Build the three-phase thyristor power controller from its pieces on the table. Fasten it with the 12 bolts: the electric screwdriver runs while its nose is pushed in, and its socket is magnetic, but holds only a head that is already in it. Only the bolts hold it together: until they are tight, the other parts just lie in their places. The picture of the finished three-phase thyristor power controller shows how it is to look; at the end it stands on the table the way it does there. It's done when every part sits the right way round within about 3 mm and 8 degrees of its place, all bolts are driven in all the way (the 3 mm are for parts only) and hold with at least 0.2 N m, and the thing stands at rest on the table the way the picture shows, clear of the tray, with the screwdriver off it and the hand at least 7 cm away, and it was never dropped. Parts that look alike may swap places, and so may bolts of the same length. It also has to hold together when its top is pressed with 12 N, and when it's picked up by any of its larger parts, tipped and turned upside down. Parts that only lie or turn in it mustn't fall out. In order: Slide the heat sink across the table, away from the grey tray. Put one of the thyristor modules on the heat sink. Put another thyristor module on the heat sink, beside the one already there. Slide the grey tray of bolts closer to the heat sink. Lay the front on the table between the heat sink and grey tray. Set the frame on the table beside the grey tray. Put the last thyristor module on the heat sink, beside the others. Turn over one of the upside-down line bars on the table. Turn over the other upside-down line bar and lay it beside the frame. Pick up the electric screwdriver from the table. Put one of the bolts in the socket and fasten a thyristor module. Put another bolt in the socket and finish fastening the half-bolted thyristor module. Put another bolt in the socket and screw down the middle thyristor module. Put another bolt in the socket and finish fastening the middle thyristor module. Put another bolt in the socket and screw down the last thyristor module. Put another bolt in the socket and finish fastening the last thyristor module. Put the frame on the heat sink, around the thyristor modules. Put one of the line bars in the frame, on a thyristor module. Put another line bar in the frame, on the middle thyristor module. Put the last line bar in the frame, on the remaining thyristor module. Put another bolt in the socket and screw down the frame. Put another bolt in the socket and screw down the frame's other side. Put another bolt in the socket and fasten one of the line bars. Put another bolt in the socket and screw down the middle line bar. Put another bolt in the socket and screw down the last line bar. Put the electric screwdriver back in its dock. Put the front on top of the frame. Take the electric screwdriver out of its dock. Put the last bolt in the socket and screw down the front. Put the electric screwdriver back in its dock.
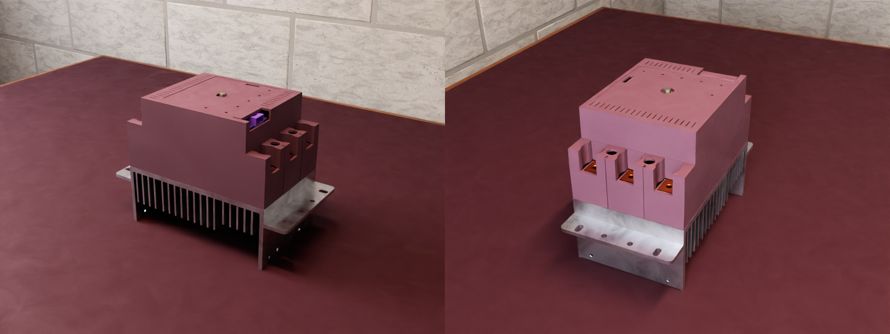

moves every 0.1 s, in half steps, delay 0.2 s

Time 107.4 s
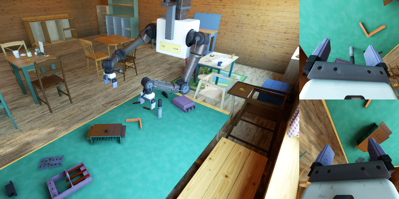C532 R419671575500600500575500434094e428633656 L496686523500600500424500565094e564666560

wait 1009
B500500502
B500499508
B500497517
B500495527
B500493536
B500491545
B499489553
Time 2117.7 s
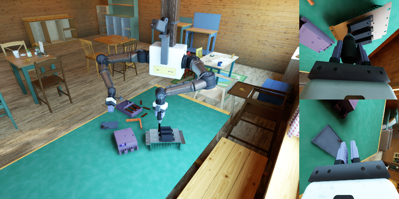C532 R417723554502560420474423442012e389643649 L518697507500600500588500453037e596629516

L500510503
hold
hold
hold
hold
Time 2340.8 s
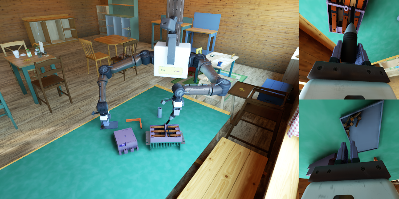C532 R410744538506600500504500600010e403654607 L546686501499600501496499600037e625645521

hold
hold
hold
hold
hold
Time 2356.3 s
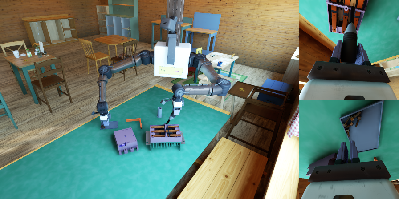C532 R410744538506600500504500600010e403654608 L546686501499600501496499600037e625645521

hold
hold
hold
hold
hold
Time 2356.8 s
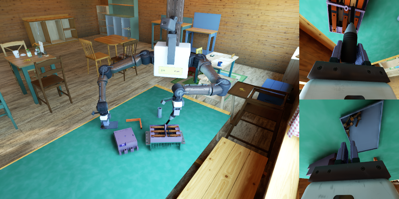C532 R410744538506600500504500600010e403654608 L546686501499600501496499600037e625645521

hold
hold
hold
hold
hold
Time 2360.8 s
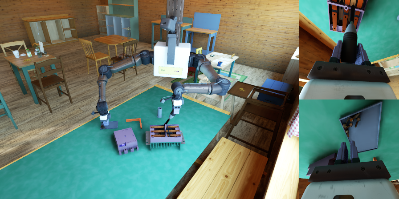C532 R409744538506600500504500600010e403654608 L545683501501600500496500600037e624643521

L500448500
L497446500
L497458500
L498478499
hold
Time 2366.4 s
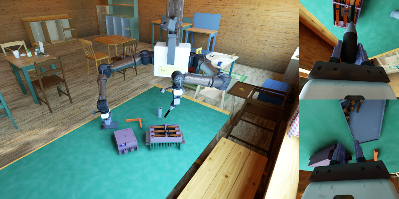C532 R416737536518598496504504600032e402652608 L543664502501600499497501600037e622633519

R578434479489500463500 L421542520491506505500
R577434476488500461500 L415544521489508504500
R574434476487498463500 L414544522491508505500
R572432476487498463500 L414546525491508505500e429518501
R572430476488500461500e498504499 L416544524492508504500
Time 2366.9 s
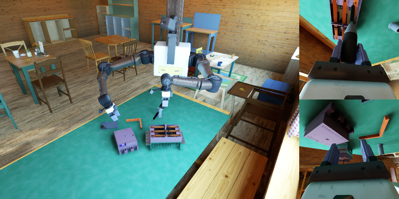C532 R437720530549586486506512599060e401649611 L523673507498600492503509600037e607636518

R571430473488500461500 L417542522490508502500
R570426472487500463500 L415540521491506505500
R570432475487498463500 L414546522491506505500
R568444481490500468500 L417544525489508504500
R561466483492500478500 L418542523489508504500
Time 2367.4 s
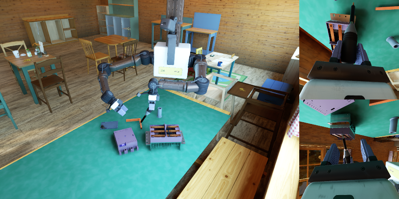C532 R453703524572566478511520597060e401650611 L503684512494599485508516598037e588641520

R548488486496500486500e507510482 L429536519492506504500
R535506490498500493500 L446528515493504502500
R518508494 L467516509496504502500
R507504498
L498500499
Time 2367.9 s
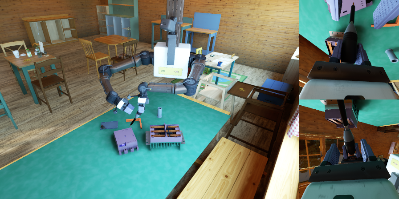C532 R468696520583550475514524596060e403654607 L483695518491597477514524596037e570647526

hold
hold
hold
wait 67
R504502498
R512508495
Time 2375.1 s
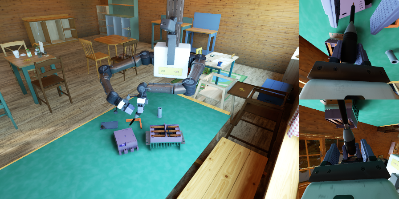C532 R468696520583550475514524596060e403654607 L482696518491597477514524596037e569648526

R525516492
R536522488
R540524486498500499500
R540522486
R533516488
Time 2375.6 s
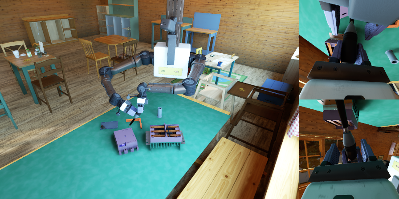C532 R474700518583550475514524596060e405656604 L482696518491597477514524596037e569648526

R522512492501500498500
R514508496
R507502498500500500500
hold
hold
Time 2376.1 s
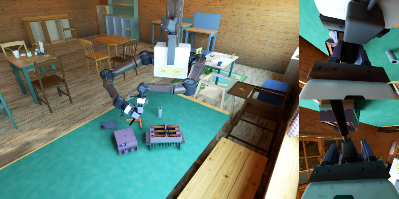C532 R481703516584549475514524596060e408660599 L482696518491597477514524596037e569648526

R497500500500500500460
R500500500500500500460
R500500500500500500460
R500500500500500500460
R498500499500500500460
R498500499500500500463
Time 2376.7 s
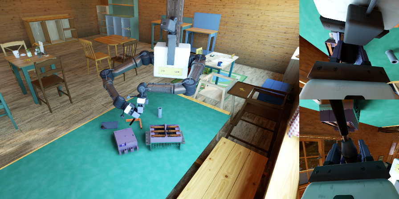C532 R481703516584549475514524596050e408660599 L482696518490597477514524596037e569648526

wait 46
L500500500500500500515
L500500500500500500513
L500500500501502506500
L500500500503504515500
L497498500504506524500
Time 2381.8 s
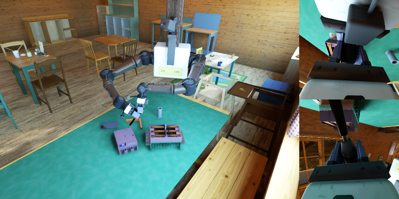C532 R481703516584549475514524596037e408661599 L482696518490597477514525596037e569648527

L497502497502506525500
L494502498502506525500
L496502499504506527500
L496502499504508527500e538520495
L497504500505508525500
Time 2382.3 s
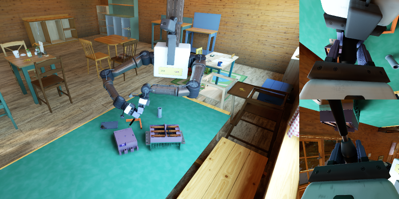C532 R481703516584549475514524596037e408661599 L482696518474594479514525596050e576652525

L496502499505506525500
L496502499504506527500
L497500500501506521500
L500500500501502511500
L498498499
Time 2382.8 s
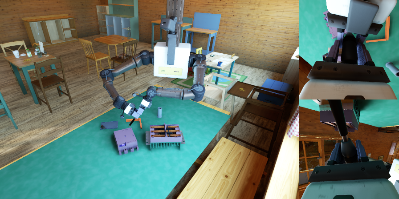C532 R481703516584549475514524596037e408660599 L481697518450585485514525596050e586659524

hold
L500500500500500500460
L500500500500500500460
L500500500500500500460
L498500499500500500460
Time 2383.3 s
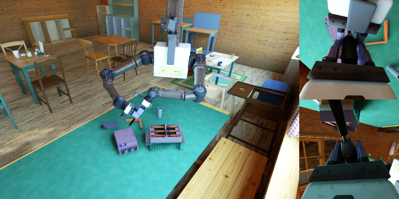C532 R481703516584549475514524596037e408660599 L480696518445583486514525596050e588660524

L500500500500500500462
hold
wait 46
R500498500500500500519
hold
hold
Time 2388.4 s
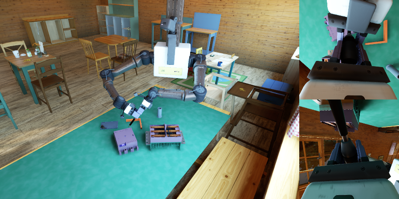C532 R481703516584549475514524596037e408660599 L480697518445583487514525596037e588660524

hold
hold
hold
R493498502
R483492504
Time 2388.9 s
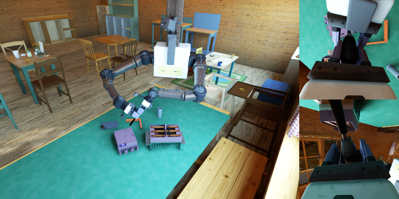C532 R481703516584549475514524596056e408660599 L480697518445583486514525596037e588660524

R470484509
R456476513e482478524
R450472516
R449470515
R454472511
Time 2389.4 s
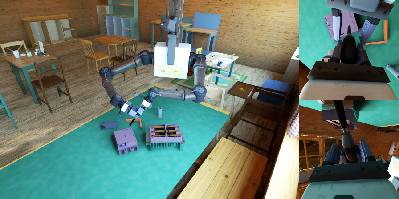C532 R474699518584549475514524596056e405658602 L480697518445583486514525596037e588660524

R461476509
R474484507
hold
hold
hold
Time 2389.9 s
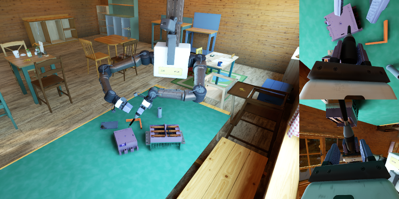C532 R464693521584549475514524596056e402653609 L480697518445583486514525596037e588661524

R498500499
hold
hold
hold
hold
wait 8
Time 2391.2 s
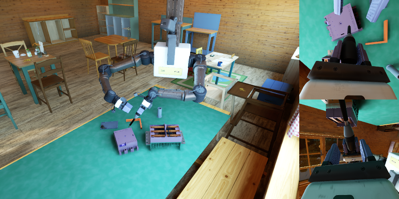C532 R464693521584549475514524596056e402653609 L480697518445583486514525596037e588661524

hold
hold
hold
hold
hold
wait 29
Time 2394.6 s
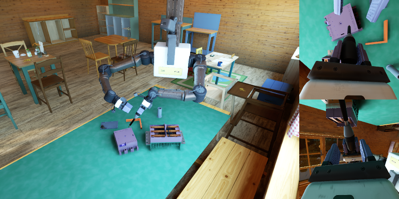C532 R464693521584549475514524596056e402653609 L480697518445583486514525596037e588661524

hold
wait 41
R500500500500500500460 L501496498
R492510504502500504460 L511482496500502497500
R484520507502500510460 L525464492501504493500
R470530511504500517460 L543442486499504489500
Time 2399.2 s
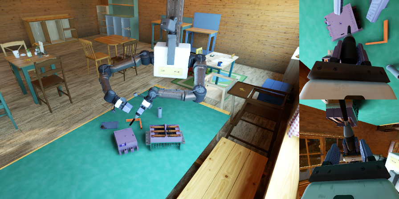C532 R464693521584549475514524596056e402653609 L480697518445583486514525596037e588660524

R460540514508500522467e496486505 L558428483500506484500
R454544514509500523500 L568422481500506482500
R453544513509500523500 L572424479501508480500
R453544513508500525500 L576432480501508480500
R453542516506500524500 L579436480502508478500
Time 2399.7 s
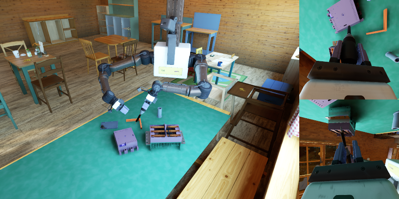C532 R456702524575562478511521597017e401651610 L492682514455588489521523595037e595649520

R454542514506500524500 L582444480501510477500e545444493
R454544514508500525500 L584446476501510477500
R454544514508500525500e500494497 L590454476502510476500
R454544514509502523500 L593462473503510474500
R451542512509502523500 L597474471505512473500
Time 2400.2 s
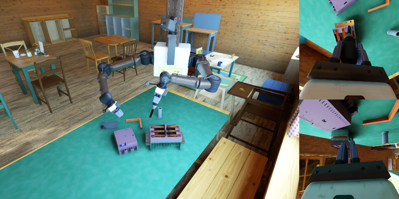C532 R444713528560578483507516598011e401651612 L513667509472596493532517593037e607635518

R453542513506500524500 L598482470505512473500
R453542513506500524500 L594502474505510475500
R453544513508500525500 L583524478505508478500
R452542514508500525500 L554546488504506485500
R450542516508500525500 L525556495
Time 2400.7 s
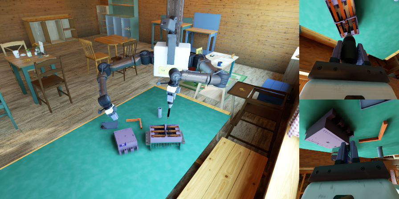C532 R431725532542590489505510599011e401650611 L538661502495600498544505590037e620628519

R450542516508500525500 L506564502500502497500e507526501
R452542514506502524500e503502490 L503568503
R454540514506502524500 L504564501
R454536511506500524500 L503560500
R463536511507500519500 L502556501
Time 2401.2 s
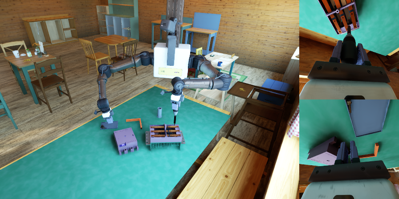C532 R419737536521598495503504600011e401653610 L545677501502600499547500588037e624634520

R470524511506500515500 L502536501
R481514505502500510500 L502518501
L501504498
hold
hold
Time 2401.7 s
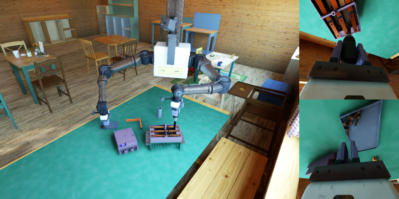C532 R410744538506600500503500600011e403654607 L546689502502600499547500588037e625640521

hold
L498498499
hold
hold
hold
hold
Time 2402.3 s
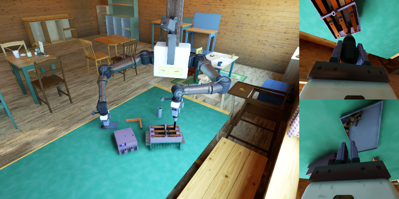C532 R410744538506600500503500600011e403654607 L546689501502600499547500588037e625640521

L500498500
hold
hold
hold
hold
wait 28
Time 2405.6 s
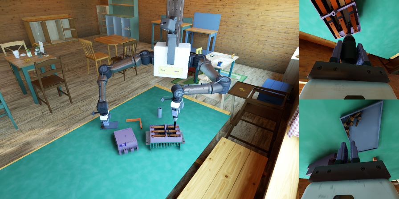C532 R410744538506600500503500600011e403654607 L546689501502600499547500588037e625640521

hold
hold
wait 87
R500502500 L500500500
R500514500 L498504499500500503500
R500528500 L497512500
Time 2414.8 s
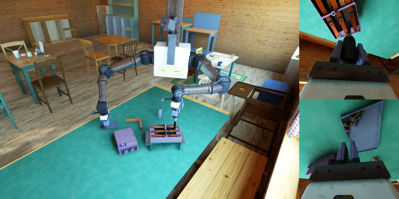C532 R410744538506600500503500600011e403654607 L546689501502600499547500588037e625640521

R501540498 L500516500
R500542497 L500516500
R500532497
R500522500 L498502499
R500516500
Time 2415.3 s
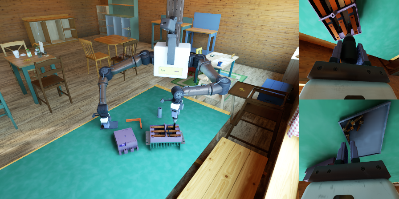C532 R410750538506600500503500600011e405658605 L546692501501600500547500588037e625642521

R500514500
R500510500
hold
hold
hold
hold
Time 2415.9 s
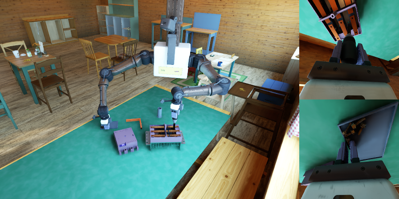C532 R410754538505600500504500600010e406660604 L545693501501600499547500588037e625643521

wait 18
L503498500
L503498500502500501500
L503500500
L502502501
L500502500
L500504500
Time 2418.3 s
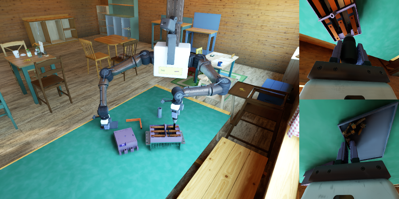C532 R410754538505600500504500600010e406660604 L546693502500600500547500588037e625643521

L500506500
L500510500
L500510500
hold
L502506501
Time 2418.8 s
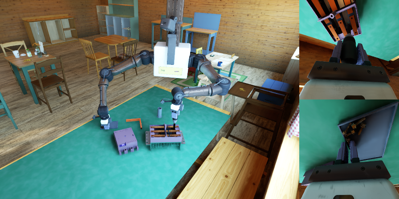C532 R410754538505600500504500600010e406660604 L546694502500600500547500588037e625643521

hold
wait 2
R500510500500500500490 L500498500
L501504498
L501510498
L500514500
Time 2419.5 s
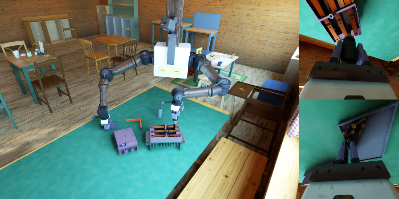C532 R410754538505600500504500600010e406660604 L546695502500600500547500588037e625644521

L500512500
L500512500
hold
hold
L502508501
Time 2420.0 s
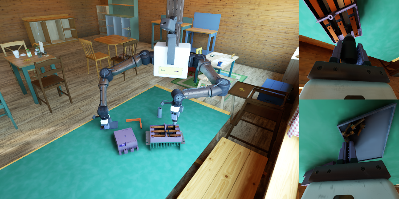C532 R409754538505600500504500600004e406660604 L546697501500600500547500588037e625645521

L502510501
hold
hold
R503506500 L500508503
R503492500
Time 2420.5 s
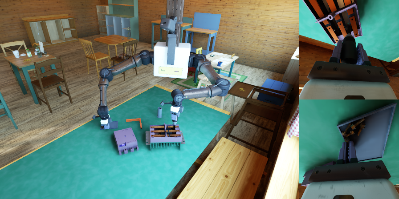C532 R409754538505600500504500600004e406660604 L546698501500600500547500588037e625645521

R503470500 L502510501
R500440500
R497430503e482458519
R497456503
hold
